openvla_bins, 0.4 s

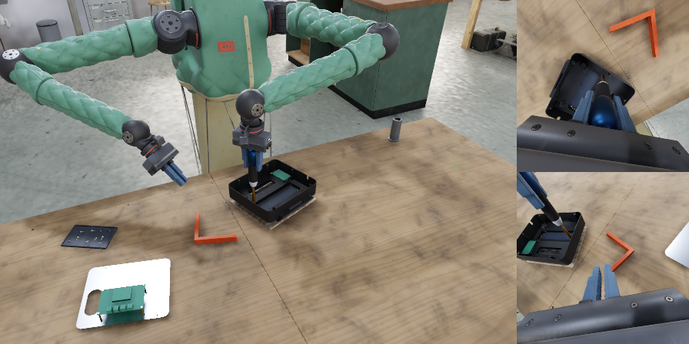R -243 28 1312, 68 73 10, -46 52 -72, 7. L -18 -21 1291, 2 82 57, -89 -25 39, 34. Camera 913, -2 -82 -57

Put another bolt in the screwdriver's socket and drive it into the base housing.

128 128 128 128 128 128 20 128 132 131 128 128 128 0
